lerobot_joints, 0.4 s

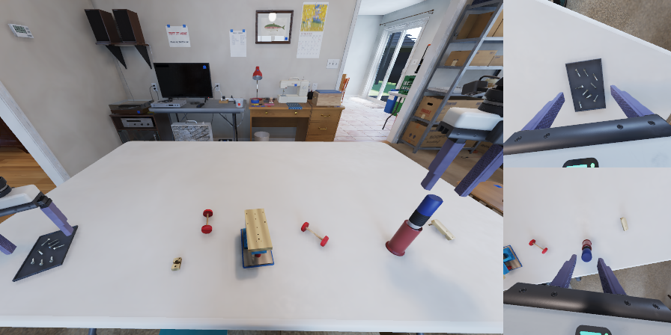R joints 141 59 -130 82 -68 99 36, 457 -441 246, 0 0 -100, -35 -94 0, 52. L joints 81 71 -80 59 87 -90 15, 456 614 52, 0 0 -100, -46 89 -1, 114. Torso joints 260. Base. Camera 159 0 490, 84 0 -54, 0 -100 0
{"right_j1.pos": 141.1, "right_j2.pos": 59.4, "right_j3.pos": -130.5, "right_j4.pos": 81.6, "right_j5.pos": -67.6, "right_j6.pos": 99.1, "right_j7.pos": 35.7, "right_grip.pos": 40, "left_j1.pos": 81.1, "left_j2.pos": 71.3, "left_j3.pos": -79.6, "left_j4.pos": 58.8, "left_j5.pos": 86.5, "left_j6.pos": -90.2, "left_j7.pos": 14.6, "left_grip.pos": 89, "t1.pos": 260.1, "forward.pos": 0.0, "left.pos": 0.0, "turn_left.pos": 0.0}

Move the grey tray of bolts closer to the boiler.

{"right_j1.pos": 140.9, "right_j2.pos": 59.6, "right_j3.pos": -130.5, "right_j4.pos": 81.9, "right_j5.pos": -67.8, "right_j6.pos": 98.8, "right_j7.pos": 35.9, "right_grip.pos": 40, "left_j1.pos": 76.6, "left_j2.pos": 71.6, "left_j3.pos": -79.5, "left_j4.pos": 59.3, "left_j5.pos": 87.5, "left_j6.pos": -85.9, "left_j7.pos": 14.4, "left_grip.pos": 89, "t1.pos": 262.8, "forward.pos": -0.1, "left.pos": 0.0, "turn_left.pos": 0.0}
